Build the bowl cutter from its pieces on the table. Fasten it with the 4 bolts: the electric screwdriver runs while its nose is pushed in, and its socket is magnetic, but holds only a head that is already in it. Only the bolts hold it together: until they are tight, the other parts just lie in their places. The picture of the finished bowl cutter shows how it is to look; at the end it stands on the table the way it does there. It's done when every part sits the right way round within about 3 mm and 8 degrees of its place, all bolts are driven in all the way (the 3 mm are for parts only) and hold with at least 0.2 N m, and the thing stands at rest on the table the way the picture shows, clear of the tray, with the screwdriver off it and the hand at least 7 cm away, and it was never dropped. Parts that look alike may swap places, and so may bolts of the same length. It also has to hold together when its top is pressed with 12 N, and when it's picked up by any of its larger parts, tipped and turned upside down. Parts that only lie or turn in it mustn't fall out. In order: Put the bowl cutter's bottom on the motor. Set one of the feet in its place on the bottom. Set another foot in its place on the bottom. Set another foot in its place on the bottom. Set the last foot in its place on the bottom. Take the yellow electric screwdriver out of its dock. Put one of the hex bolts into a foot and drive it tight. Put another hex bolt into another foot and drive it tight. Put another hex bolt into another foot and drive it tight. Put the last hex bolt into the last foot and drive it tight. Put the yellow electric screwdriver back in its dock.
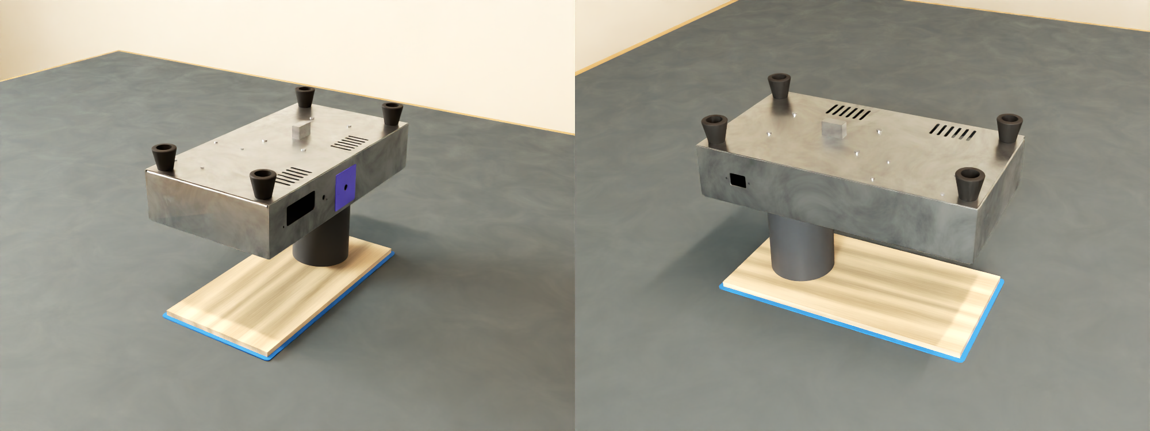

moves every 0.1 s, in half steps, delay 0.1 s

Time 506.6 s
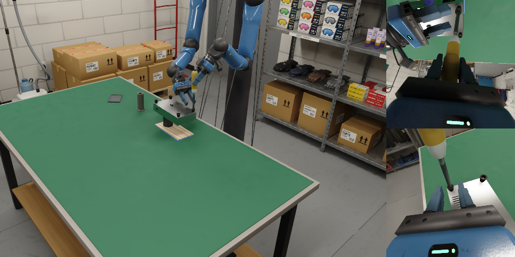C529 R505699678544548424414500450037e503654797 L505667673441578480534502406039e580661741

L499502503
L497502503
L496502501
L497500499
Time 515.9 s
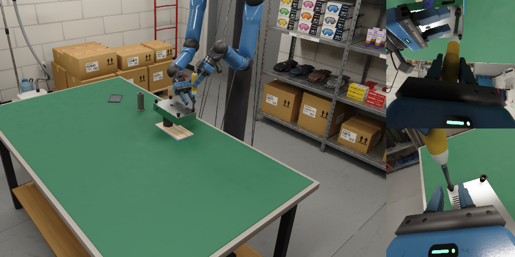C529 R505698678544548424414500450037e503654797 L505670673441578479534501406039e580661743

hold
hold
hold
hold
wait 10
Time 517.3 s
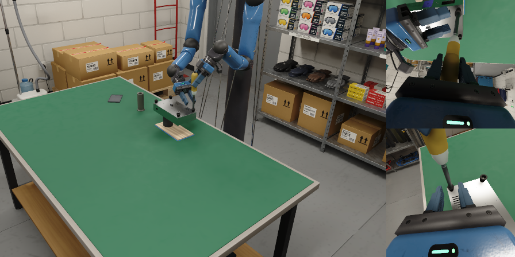C529 R505698678544548424414500450037e503654797 L505670673441578479534501406039e580661743

hold
hold
hold
hold
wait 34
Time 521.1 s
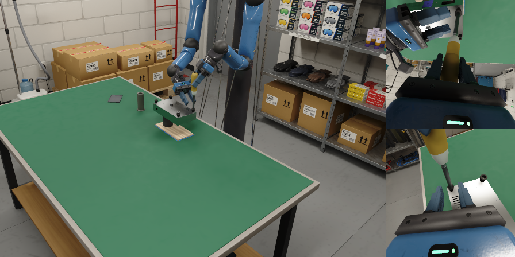C529 R505698678544548424414500450037e503654797 L505670673441578479534501406039e580661743

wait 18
R498500501 L500508500
R493496514500502500500 L501486502503502497500
R485494527500504500500 L499460503501504497500
R480494540501506502500 L495428509502508499500
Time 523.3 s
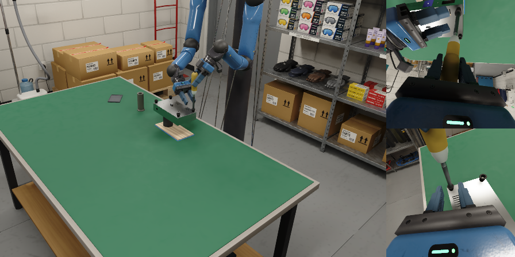C529 R505698678544548424413500450037e503655799 L505669673441578480534501406039e580661742

R476492548501508502500 L488410518500512500500
R475496557502510499500 L462438539500514500500
R473500562503510501500 L436476560500514500500
R470502564501512502500 L426498568498514501500
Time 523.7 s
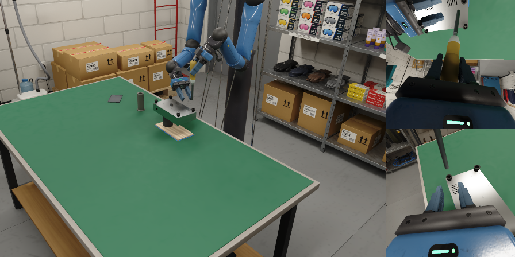C529 R499697689539549422410500456037e505659809 L501654677440579486526502404039e573659734

R470504564501514502500 L427506570499516503500
R474506564503514501500 L428510572501518502500
R475504562503516501500 L429512571501518502500
R471504563503516503500 L429512571501520502500
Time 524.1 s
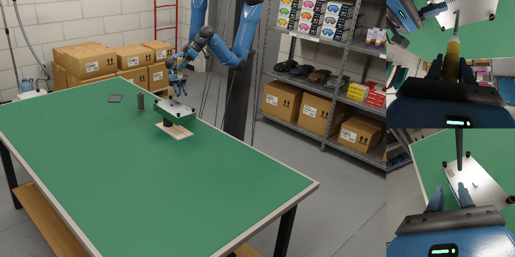C529 R493698702531551419407499464037e510661823 L486655690439579491516502401039e569659736

R471502563503516503500 L428512572500520500500
R471502563501516502500 L428512572500518500500
R471502563501516502500 L429510571501518502500
R471504563503516501500 L429508571499520503500
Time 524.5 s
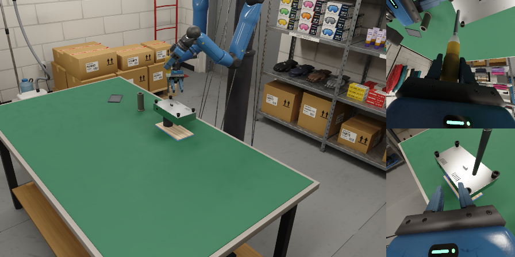C529 R486698718519553417403498477037e516661835 L467659708439579501500502400039e562657738

R474506564503516501500 L428508572499520503500
R474506564503516503500 L428508572500518500500
R471504563503514503500 L428508572500518500500
R471504563501514502500 L428508572501516502500
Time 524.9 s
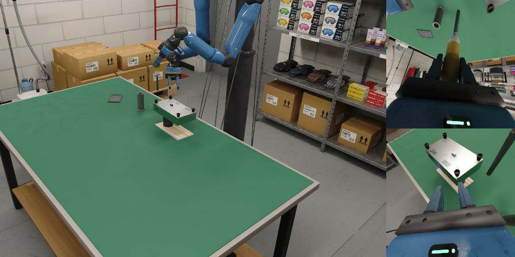C529 R479699732507555417401497489037e524660844 L451662724439579510485502401039e553655740

R475504562501514502500 L427510570501516502500
R479504556503510501500 L426510568501516502500
R481504549503508501500 L429514565501514502500
R481502540501506502500 L444526553499510503500
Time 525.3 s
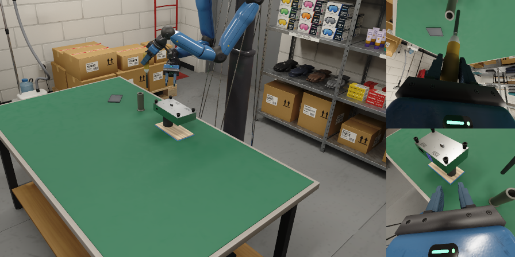C529 R473700746499556417400496498037e533658848 L434665740441579518473502404039e541650742

R484502535501504502500 L461536537499506503500
R488502529501504502500 L480536519500504500500
R494500522500504500500 L493530505500504500500
R498498512 L500516500
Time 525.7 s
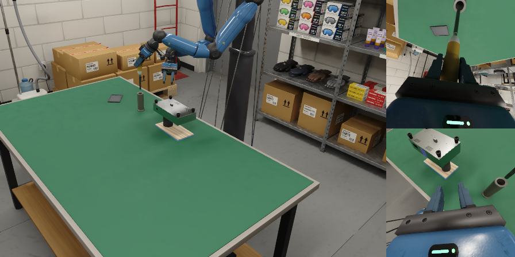C529 R469701754495556417400495502037e538657847 L425673749442579521467501406039e536646745

hold
L501498497
hold
hold
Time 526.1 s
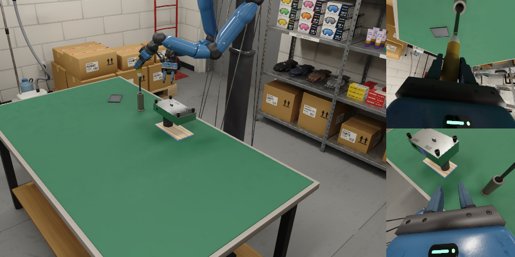C529 R469701756494556417400495503037e539657847 L425675749442579522466501406039e536647745

hold
hold
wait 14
L500508500500498500500
L497520499
